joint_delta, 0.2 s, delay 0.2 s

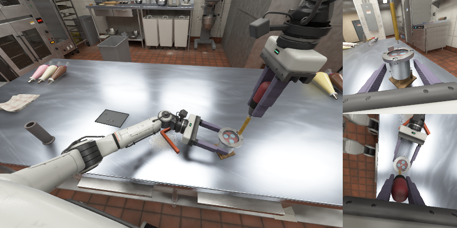R joints 111 26 -92 84 -72 99 -41, 487 -119 259, 0 0 -100, 98 17 0, 36. L joints 39 21 -53 72 -57 53 -87, 491 -88 61, -1 -98 -17, -100 1 0, 86. Torso joints 299. Base. Head 18 45. Camera 147 25 511, 67 22 -71, 31 -95 0

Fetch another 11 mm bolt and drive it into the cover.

R489534495527489494490490 L502479491491490482503460 B500500500
